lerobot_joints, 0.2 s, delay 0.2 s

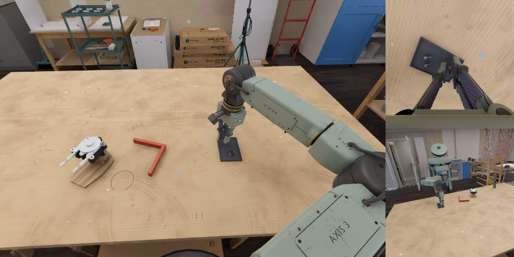R joints 68 93 -84 102 -86 91 -85, 725 -142 42, 6 3 -100, 87 49 7, 11. Torso joints 572. Base. Camera 239 -4 546, 73 -3 -68, -4 -100 0
{"j1.pos": 68.1, "j2.pos": 93.1, "j3.pos": -84.2, "j4.pos": 101.7, "j5.pos": -86.4, "j6.pos": 91.4, "j7.pos": -85.2, "grip.pos": 9, "t1.pos": 571.6, "forward.pos": 0.0, "left.pos": 0.0, "turn_left.pos": 0.0}

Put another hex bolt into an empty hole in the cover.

{"j1.pos": 63.8, "j2.pos": 94.0, "j3.pos": -83.4, "j4.pos": 109.5, "j5.pos": -84.1, "j6.pos": 92.6, "j7.pos": -86.7, "grip.pos": 0, "t1.pos": 572.1, "forward.pos": 0.0, "left.pos": 0.1, "turn_left.pos": 0.0}
